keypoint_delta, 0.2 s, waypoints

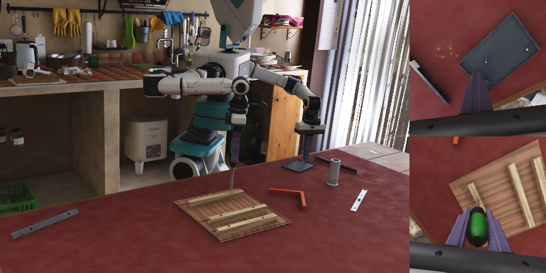R 135 531 1498, -2 100 -1, -3 -1 -100, 30. L 509 670 1937, 0 100 0, -97 0 -24, 0. Base. Camera 702, 2 29 96, 100 -5 0

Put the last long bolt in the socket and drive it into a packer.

R500502501498500470500500530 L500500500 B500500500
